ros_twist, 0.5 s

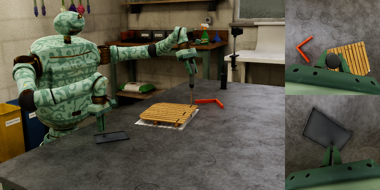R 547 -121 801, 0 0 -100, 28 -96 0, 7. L 653 413 981, 42 -3 -91, -7 -100 0, 34. Base. Camera 1631 -921 1314, -69 68 -26, 71 71 -4

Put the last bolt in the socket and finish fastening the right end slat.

right_twist: {linear: {x: 0.000, y: -0.002, z: -0.029}, angular: {x: 0.00, y: 0.00, z: 0.02}}
right_gripper: {position: 0.009}
left_twist: {linear: {x: 0.000, y: 0.000, z: 0.000}, angular: {x: 0.00, y: 0.00, z: 0.00}}
left_gripper: {position: 0.024}
cmd_vel: {linear: {x: 0.000, y: 0.000}, angular: {z: 0.000}}
